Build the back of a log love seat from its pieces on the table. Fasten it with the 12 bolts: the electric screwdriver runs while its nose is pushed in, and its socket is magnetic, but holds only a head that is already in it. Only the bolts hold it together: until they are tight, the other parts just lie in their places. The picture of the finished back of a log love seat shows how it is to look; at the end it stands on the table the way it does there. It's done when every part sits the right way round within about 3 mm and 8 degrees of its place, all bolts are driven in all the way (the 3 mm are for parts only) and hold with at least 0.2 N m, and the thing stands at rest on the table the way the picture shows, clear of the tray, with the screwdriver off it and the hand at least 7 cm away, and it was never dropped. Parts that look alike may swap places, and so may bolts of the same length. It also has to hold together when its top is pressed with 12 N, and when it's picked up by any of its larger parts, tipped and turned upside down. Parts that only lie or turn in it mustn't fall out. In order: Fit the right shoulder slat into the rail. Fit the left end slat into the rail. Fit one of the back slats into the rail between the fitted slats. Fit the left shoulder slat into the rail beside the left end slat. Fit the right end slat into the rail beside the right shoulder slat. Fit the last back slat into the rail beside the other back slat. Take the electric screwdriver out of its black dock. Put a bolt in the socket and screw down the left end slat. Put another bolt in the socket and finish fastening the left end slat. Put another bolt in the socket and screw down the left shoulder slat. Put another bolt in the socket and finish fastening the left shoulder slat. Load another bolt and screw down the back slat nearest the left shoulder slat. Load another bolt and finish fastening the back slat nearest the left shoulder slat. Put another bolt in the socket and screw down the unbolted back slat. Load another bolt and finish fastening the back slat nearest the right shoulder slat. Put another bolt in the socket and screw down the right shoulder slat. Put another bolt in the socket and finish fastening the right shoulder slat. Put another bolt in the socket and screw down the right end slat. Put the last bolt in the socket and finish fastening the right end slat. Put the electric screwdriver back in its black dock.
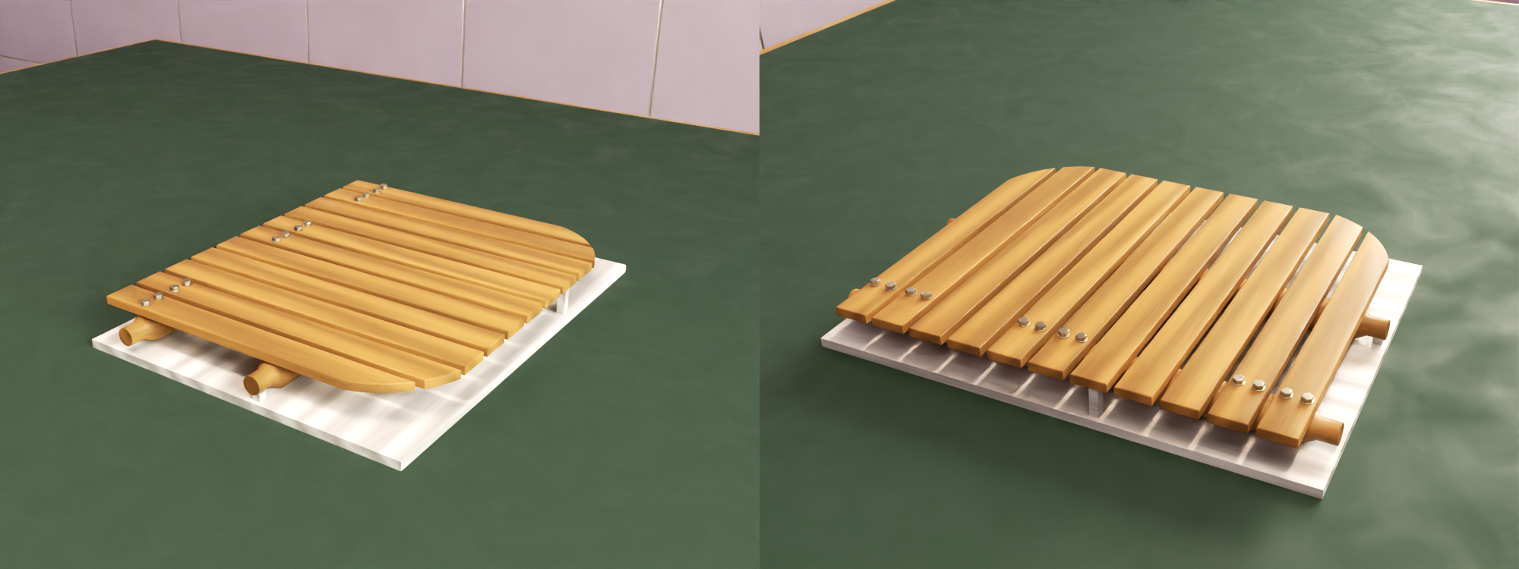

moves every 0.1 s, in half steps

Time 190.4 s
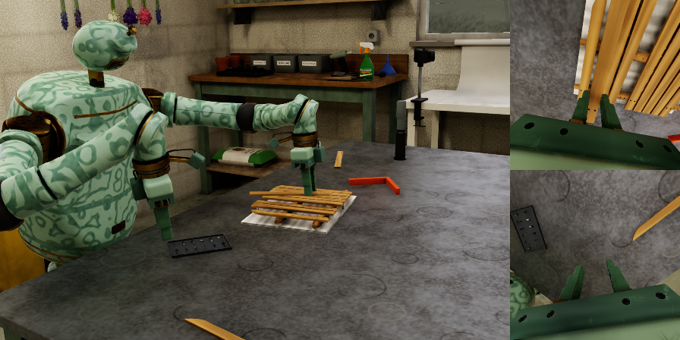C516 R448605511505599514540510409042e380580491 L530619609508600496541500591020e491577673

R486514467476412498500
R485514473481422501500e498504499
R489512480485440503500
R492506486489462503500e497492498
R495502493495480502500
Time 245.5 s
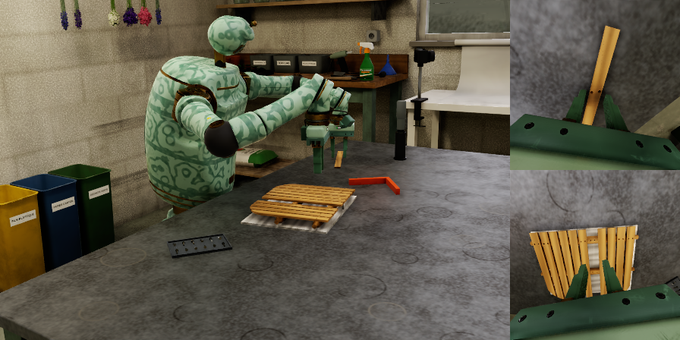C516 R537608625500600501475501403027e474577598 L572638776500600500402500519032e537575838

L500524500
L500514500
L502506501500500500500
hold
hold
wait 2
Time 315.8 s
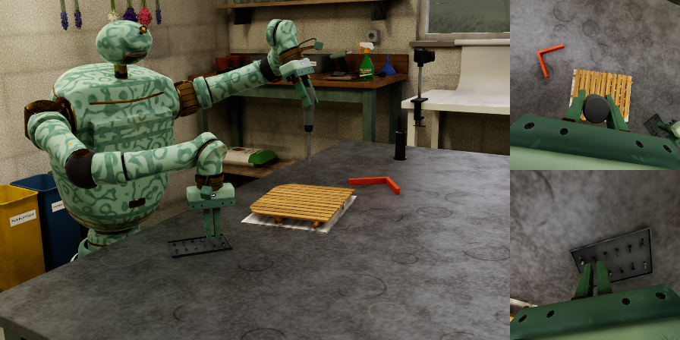C516 R466635579500600500402500479008e394587573 L535567652536591479450500413034e511547730

R498522499
R499516502
R499510502
R499506502
R500502500
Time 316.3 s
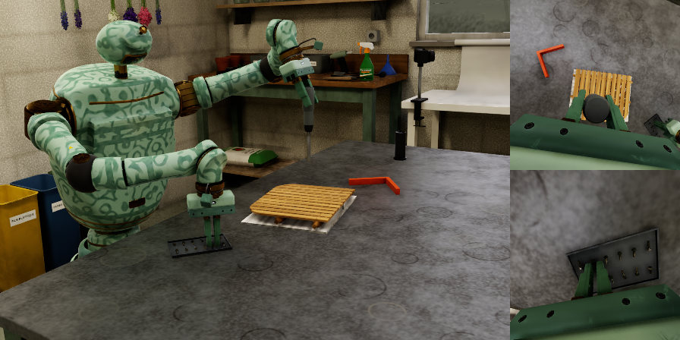C516 R466639579500600500402500479008e394589574 L535567652537591479450500413034e511547730

hold
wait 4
R500500500
R502500501500500500492
hold
R499500502
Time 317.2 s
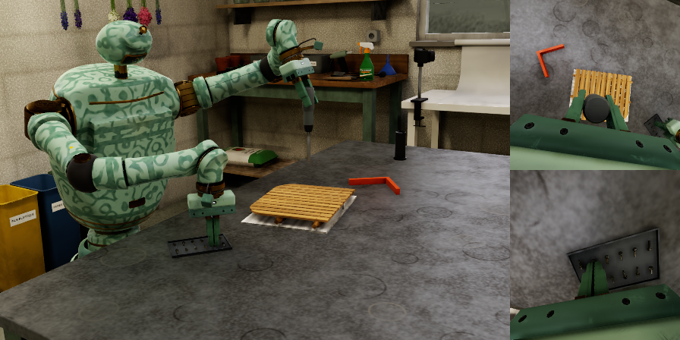C516 R466639579500600500402500479002e394589574 L535567652536591479450500413034e511547730

hold
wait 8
R500498500 L497496498
R500492500 L492496493500502500500
R500480500 L483496486500506500500
R498464499 L472494473500512500500
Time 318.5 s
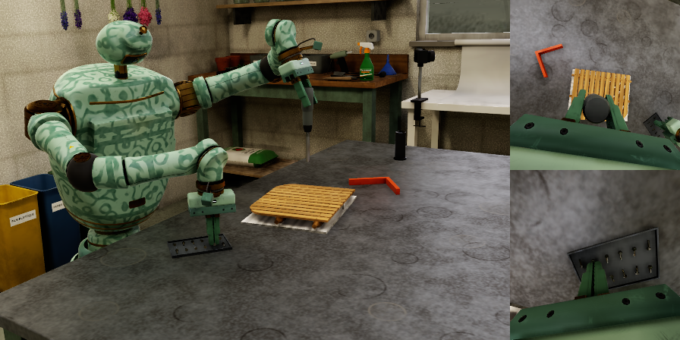C516 R466638579500600500402500479001e394588574 L534567651536591478449500414034e511546729

R500456500501504498500 L461492459502518501500
R501456503504512498500 L452492447502522501500
R503464506506522497500 L446490442502524501500
R507476508510534494500 L443490438499526502500
R509486512516546493500 L442488435499528502500
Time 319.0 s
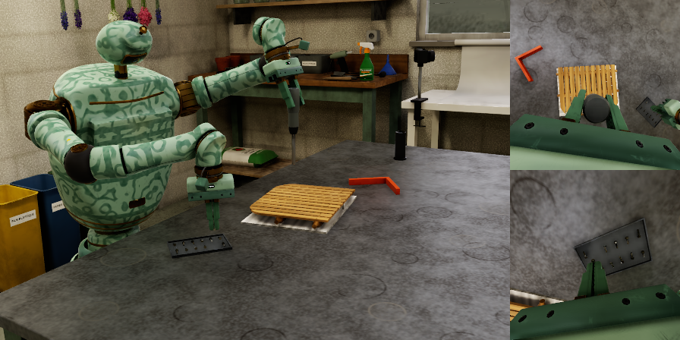C516 R467629580503600504400504494001e394583572 L522565637530591473433500426034e510544718

R510490515521558491500 L441490434500528500500
R513490517524566490500 L440488431500528500500
R515490518527570492500 L437488432498528499500
R515490518530570496500 L436488430498528499500
R513492517533568498500 L430492421498526499500
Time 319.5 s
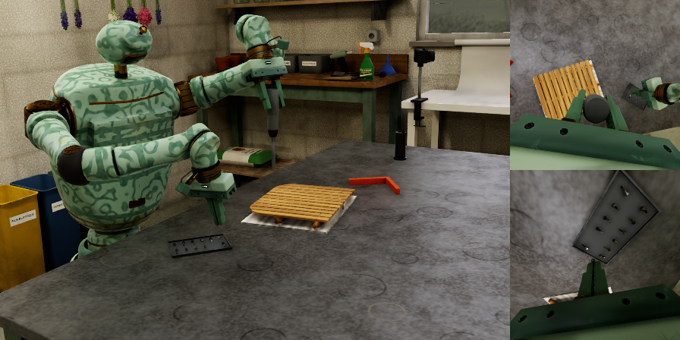C516 R471626583517597520414504551001e390583570 L506563619522591466417500445034e507542703

R513492517534566501500 L428494416498524499500
R512490516536566502500 L432496420497520498500e472504424
R512488519538566506500 L444498436497514498500
R512490519540564507500 L463498460
R512492519542562510500 L480500479500504500500
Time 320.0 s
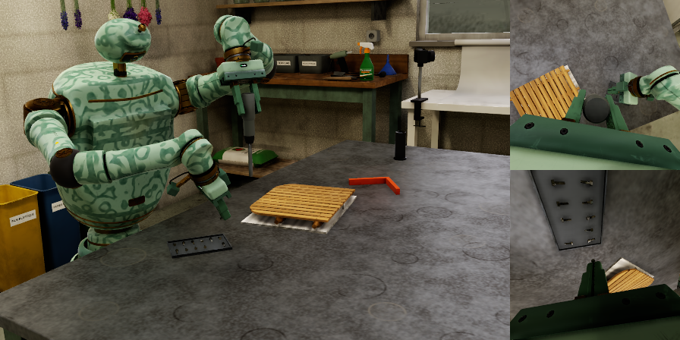C516 R475624588531588536458478588001e386585569 L491563601518591462409500458034e500541686

R513490517543560513500 L492498493500502500500
R513490517545558514500 L497496501
R513488517547556515500
R513488517549554519500
R513490517550552521500
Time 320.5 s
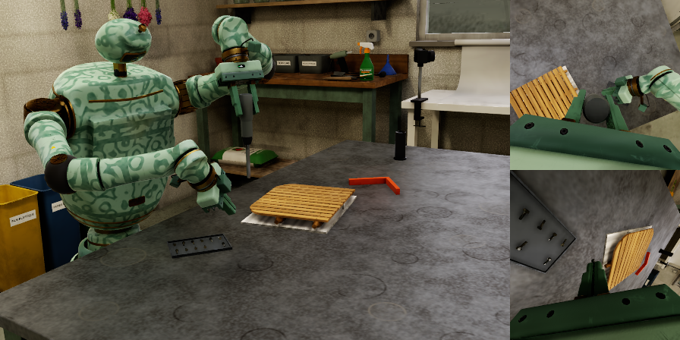C516 R478622591541576550505443582001e383588568 L490563600518591462409500459034e500541685

R513490517552550522500
R512488516553548523500
R513488514555546524500
R513488514556544527500
R513486517555540529500
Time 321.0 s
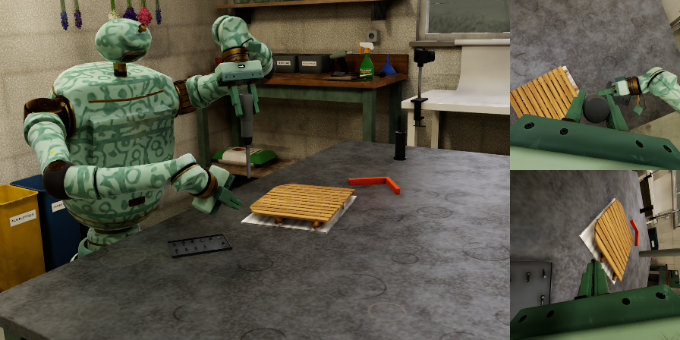C516 R482620595552557563552420530001e381591569 L491563600518591462409500459034e500541685

R512488519557536530500
R512488519558534531500
R512488516560532532500
R513486514562528533500e500528504
R512486516562526533500e504542514
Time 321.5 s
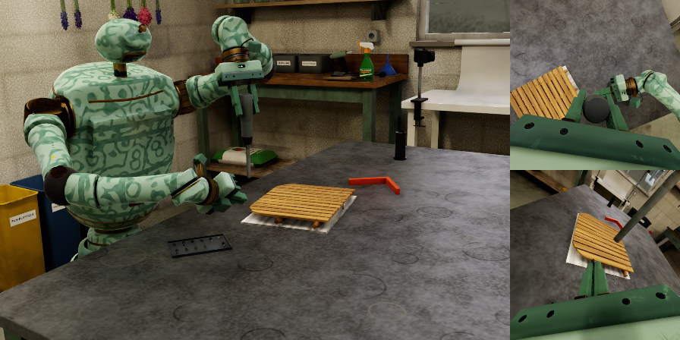C516 R486617599559537572574439471001e381596570 L490563600518591462409500459034e500542685

R513488514561522535500e505550524
R511484513561518535500e507550532
R508488514557514533500e509548533
R507490511549512528500
R505494507538508522500e506524522
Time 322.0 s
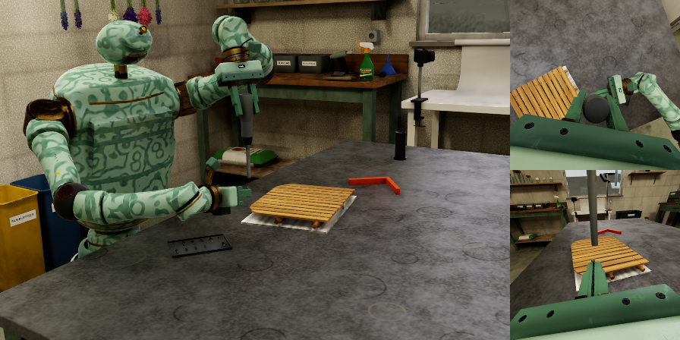C516 R489614602563516576578487439001e383607577 L491563600518591462409500459034e500542685

R503494506524504514500
R502496505514502508500e506514515
hold
R499500502502500501500
R499498502
hold
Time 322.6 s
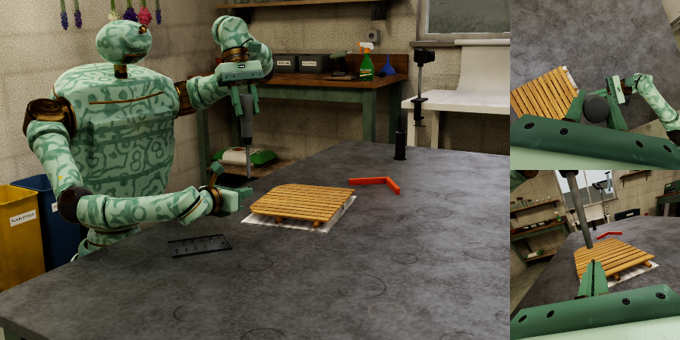C516 R489614603563511577577500436001e384610579 L491563600518591462409500459034e500542685

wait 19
R499496502
R500488500
R500480500
R501478503
R500480504
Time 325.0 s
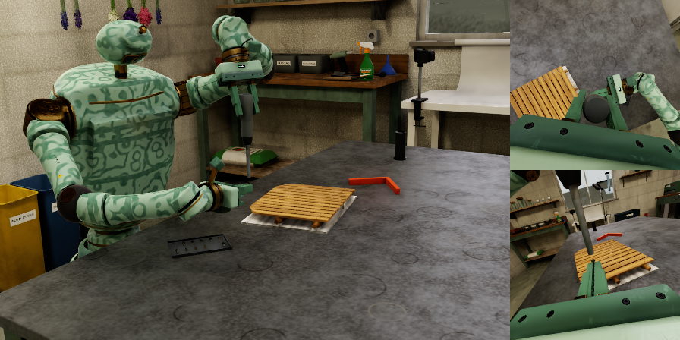C516 R490611603563511577577500436001e384609579 L491563600518591462409500459034e500542685

R499484502
R497488501
R497490501
R497492501
R500490500
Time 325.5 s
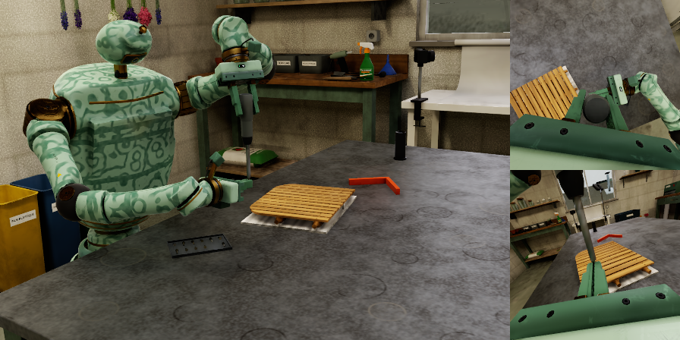C516 R489608603563511577577500436001e384608578 L490563600517591462409500459034e500542685

R500486500
R500482500
R498482499
R498482499
R499486502
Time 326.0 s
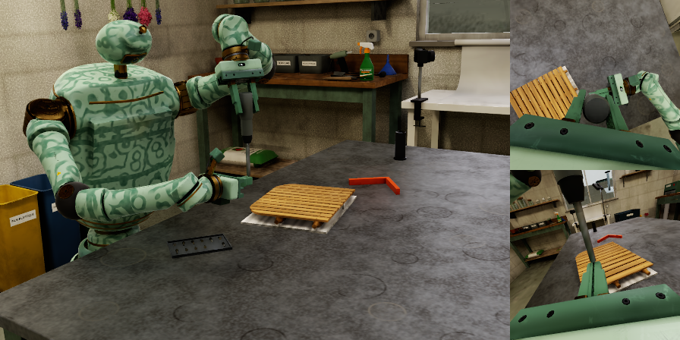C516 R489606603563512577577500436001e384607577 L490562600517591461409500459034e500541685

R499488502
hold
R500498500
R499504502
R499504502
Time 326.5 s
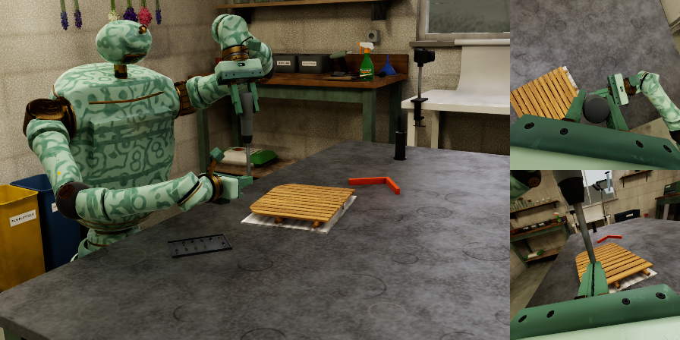C516 R490606603563512577577500436001e384607577 L491562600518591461409500459034e500541685

R498502503
hold
hold
hold
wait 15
R499498502500500500514
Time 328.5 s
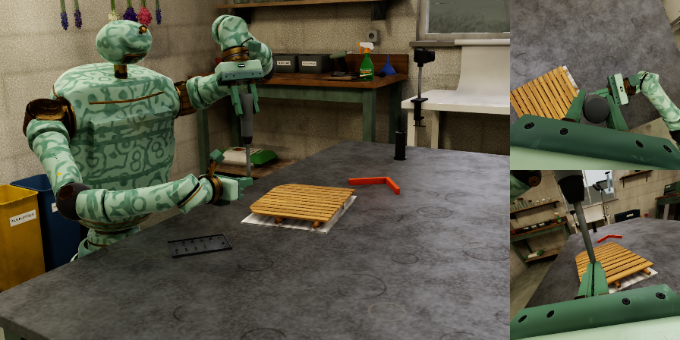C516 R490607603563512577577500436001e384607577 L491563600518591462409500459034e500541685

R499498502500500500512
hold
hold
R498500499
R494500494
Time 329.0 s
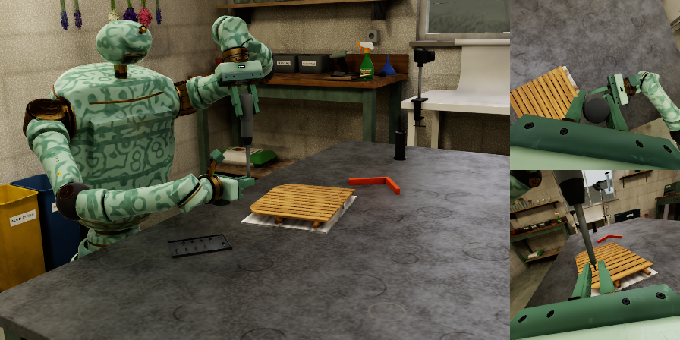C516 R490606603563512577577500436013e384607577 L491563600518591462409500459034e500542685

R490500490498500499500
R478508478488500500503
R467516470476498502497
R464524470459494504500 L499496502
R469532478444490505500 L503498502500498500500
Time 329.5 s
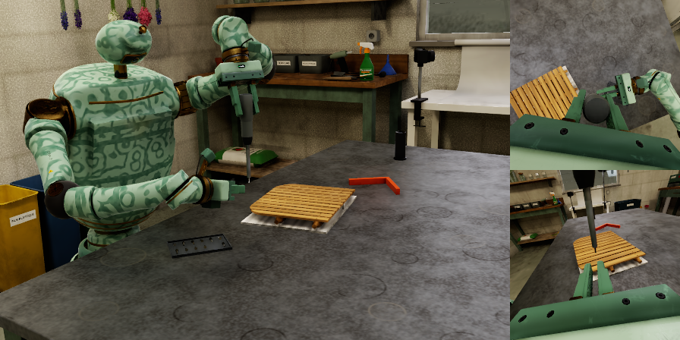C516 R483611597561529574579488439010e380604573 L491563600518591462409500459034e500542685

R471538481432484507500 L522504501500496500500
R471542481425478510500 L543512501500492500500
R470542481426474513500 L567520499500490500500
R469540478429470515500 L585524495500486500500
R467540477430466518503 L598528493500484500500
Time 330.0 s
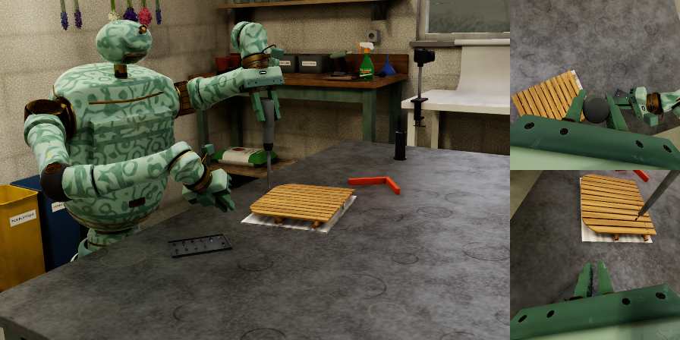C516 R476622591541576551591468474013e380592568 L506568599520591464413500451034e502546685

R466538479433462522500 L603532492498482499500
R466536479436460524496 L604540495498482499500
R467534477439458527500 L597546495498484499500
R469530478447460529500 L580550497498486499500
R471522481455466527500 L559550497499490497500
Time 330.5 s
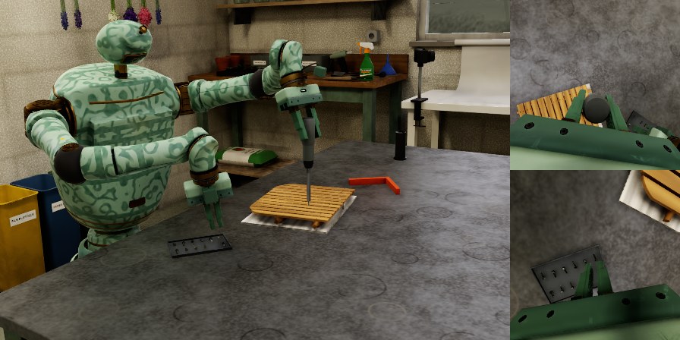C516 R467631585509599512597488522009e389582569 L531580597525591466421500439034e502554683

R477516487469474522500 L533534498
R484510491480482514500 L514516499500498500500
R492504498491492508500 L502502501500498500500
hold
L497496501
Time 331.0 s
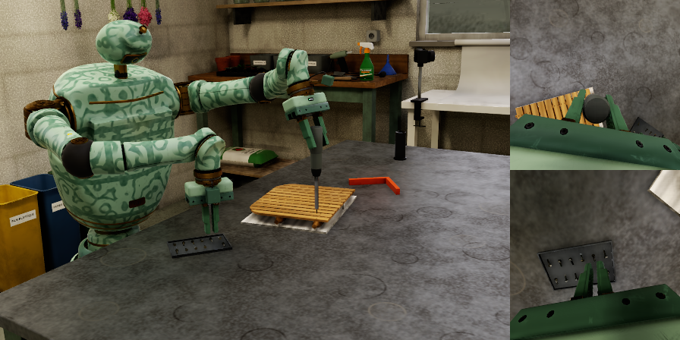C516 R465633583499600500594501533009e394579571 L534585597527591467422500438034e502557682

R499498502
hold
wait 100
R497500501 L499498502
R497506501 L499502502
R497514501 L499506502
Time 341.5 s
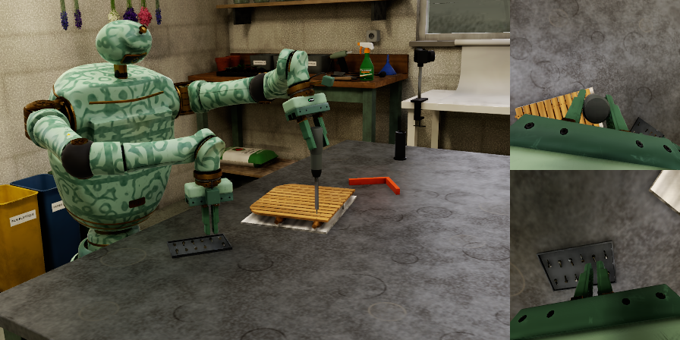C516 R465634583499600500595501533009e393579571 L534585597527591467422500438034e502557682

R500520500 L497512501
R500522500 L496512502
R498520499 L496510502
R497516501500500500503 L496506502
R497508501500500500503 L497504501
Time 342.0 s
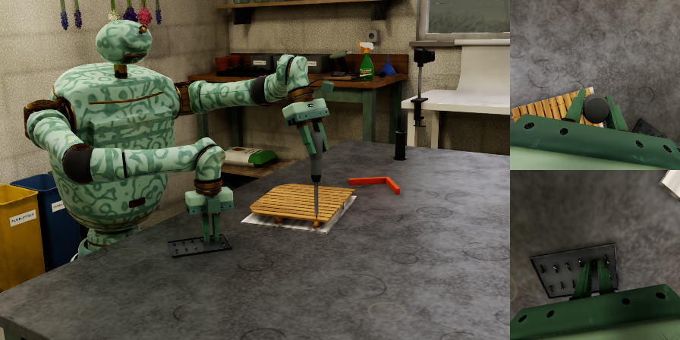C516 R465639583499600500595501533012e393583572 L534589597527591467422500438034e503559682

R499502502498500499488 L497502501
R499500502 L499502502
L499502502
L499504502
L497502501
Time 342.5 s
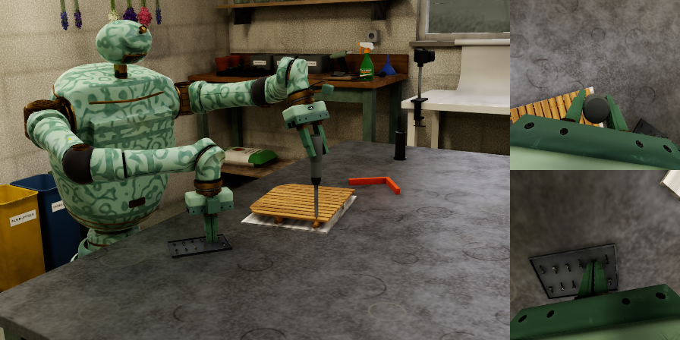C516 R465639583499600499595501533001e393583572 L534590597527591467422500438034e503560683

L499502502
hold
hold
hold
L499502502
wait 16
R500498500
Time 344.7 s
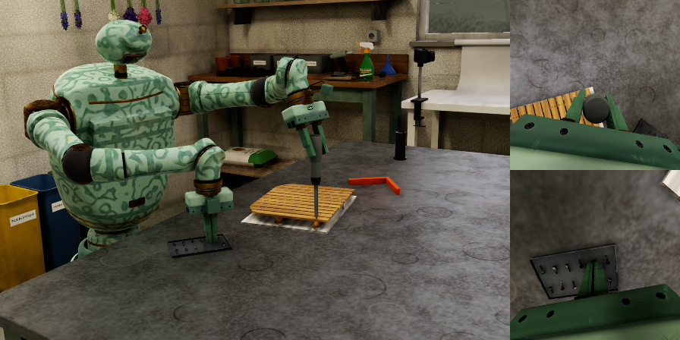C516 R465639583499600499595501533001e393583572 L534590597527590467422500438034e504560683

R500490500 L500506500
R500476500501500498500 L500508500
R501458503 L499510502
R504448505506504497500 L499512502
R512452511515512490500
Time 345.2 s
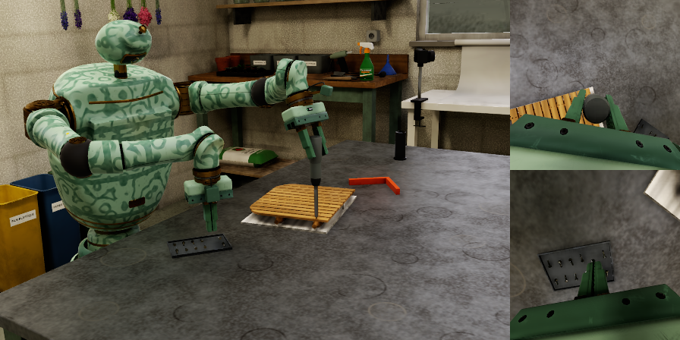C516 R465632584501600501595499532001e393579571 L534591597527590467422500438034e504560683

R519464515525522484500 L500510500
R528476523538530478500 L500510500
R534482529548536472500
R538482531555540472500 L502510501
R540478532560542474500
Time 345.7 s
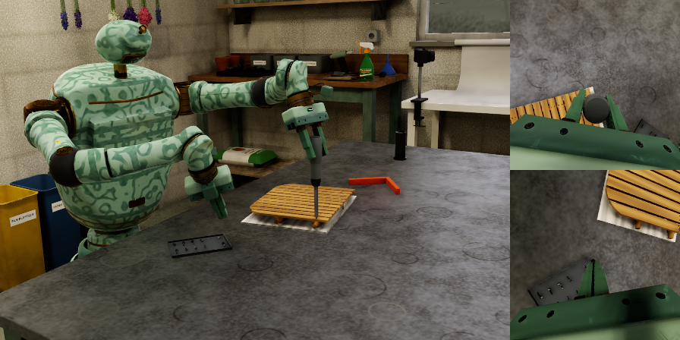C516 R473624591528589535596472495001e387583568 L534591597527590467422500438034e504561683

R541478530566540477500
R541478530566536480500 L500512500
R539476529570532482500
R536474530571530485500
R534474529573524489500
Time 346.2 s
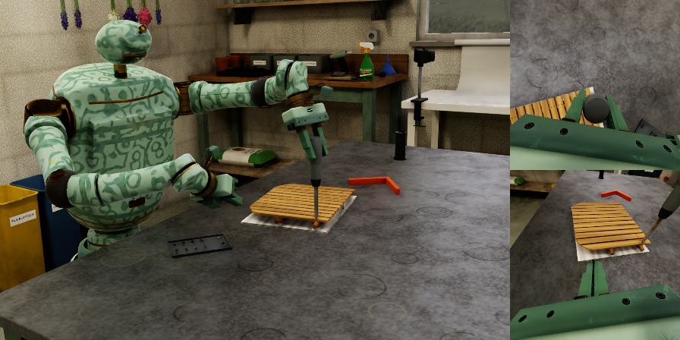C516 R483618598554551567583476450001e382597571 L534591597527590467422501438034e504561683

R534476526572520490500 L501512503
R528478523565514491500
R522482517554510494500 L502512501
R516488512539506497500 L500514500
R509492508522502498500 L500514500
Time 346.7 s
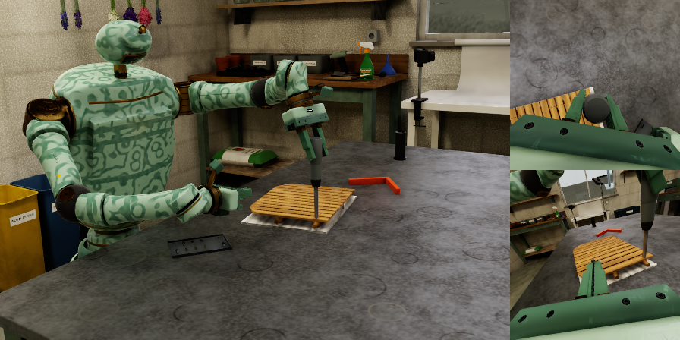C516 R489614603563513576577499436001e384609578 L534592597527590467422500438034e504561683

R504496505510502499500
L500516500
hold
hold
hold
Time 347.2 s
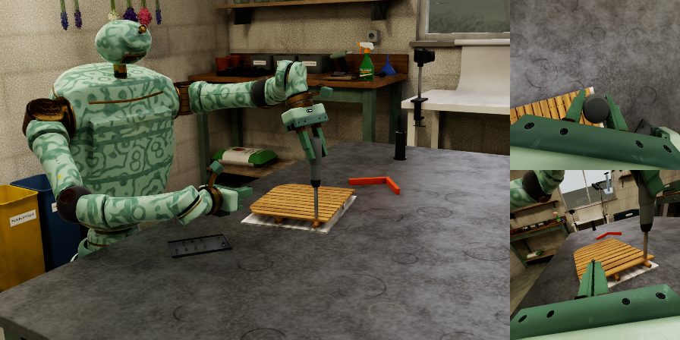C516 R489613603564511576577500436001e384610579 L534592597527590467422501438034e504561683

hold
hold
hold
hold
hold
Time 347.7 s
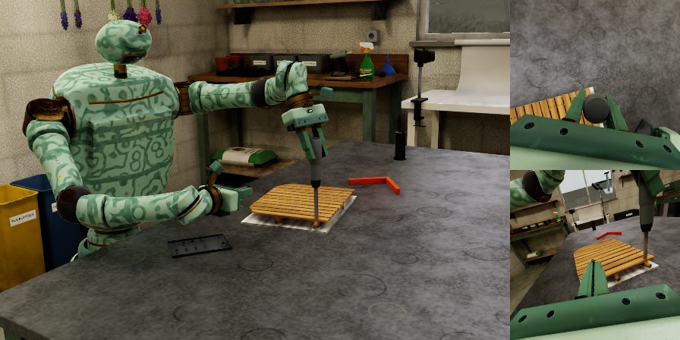C516 R489613603564511576577500436001e384610579 L534592597527590467422501438034e504561683

hold
hold
hold
hold
hold
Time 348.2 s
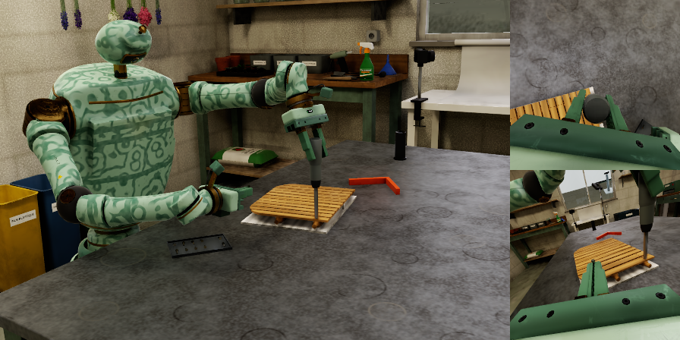C516 R489613603564511576577500436001e384610579 L534592597527590467422501438034e504561683

hold
hold
hold
hold
hold
